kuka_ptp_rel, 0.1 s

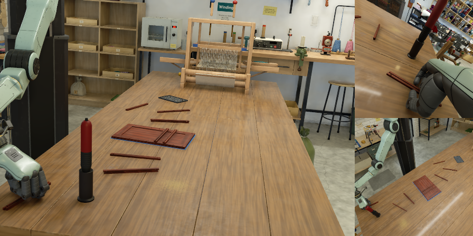R joints 33 41 40 38 -77 -76, 671 -226 -3, -8 11 -99, 80 61 1, 9, tips 23 36 129, 23 76 131, 8 52 90, -13 48 80. Torso joints 643. Base. Camera 1776 -464 566, -81 52 -28, 53 85 7

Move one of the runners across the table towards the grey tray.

PTP_REL {A1 0.00, A2 -0.03, A3 0.07, A4 0.00, A5 -0.03, A6 0.02}
GRIP(5.0)
SET_thumb({thumb_x 0.4, thumb_y 1.0, thumb_z -0.5})
SET_index({index_x 0.6, index_y -1.1, index_z -0.5})
